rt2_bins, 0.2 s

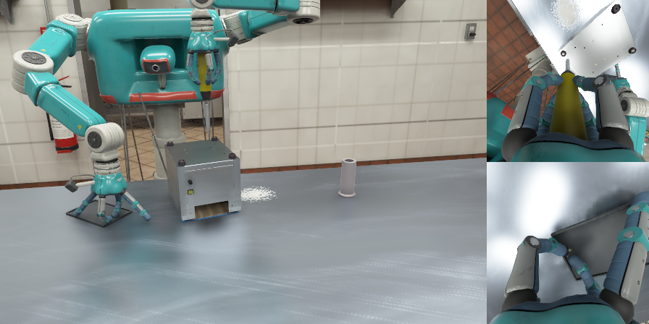R 522 -130 764, 10 -4 -99, -95 29 -10, 11, tips 0 -12 110, 96 0 109, 0 12 111, -96 0 108. L 364 133 1086, 0 0 -100, 96 29 0, 25, tips 0 19 122, 19 0 123, 0 -20 122, -19 0 123. Base. Camera 1456 86 1229, -93 13 -33, 14 99 -2

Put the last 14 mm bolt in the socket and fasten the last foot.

0 127 128 126 128 128 128 233 128 128 128 128 128 128 128 128 128 128 128 128 128 128 128 128 128 128 234 128 128 128 128 128 128 128 128 128 128 128 128 128 128 128
